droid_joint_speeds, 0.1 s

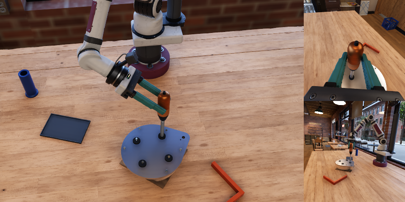R joints 32 27 114 41 84 16, 396 -3 222, 37 79 -49, 91 -43 1, 35. Camera 985 -111 954, -64 8 -77, 12 99 0

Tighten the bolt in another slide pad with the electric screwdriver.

[0.00, -0.10, -0.03, -0.06, 0.06, 0.09, 0.68]
